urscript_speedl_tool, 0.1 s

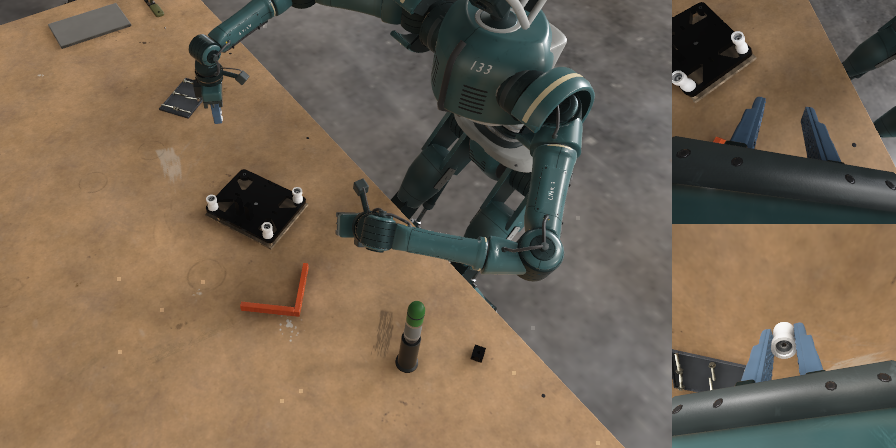R -317 1183 1308, 0 100 0, 13 0 -99, 24. L 38 1125 905, -20 68 71, 98 17 12, 42. Base. Camera 1256, 0 78 62, 100 0 0

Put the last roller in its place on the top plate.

speedl(in_tool([0.050, 0.168, -0.034, -0.01, -0.02, 0.10]), a=5) # right
rq_move(221) # right
speedl(in_tool([-0.141, 0.149, -0.131, -0.17, -0.42, 0.29]), a=5) # left
rq_move(157) # left
set_base([0.000, 0.000, 0.00])
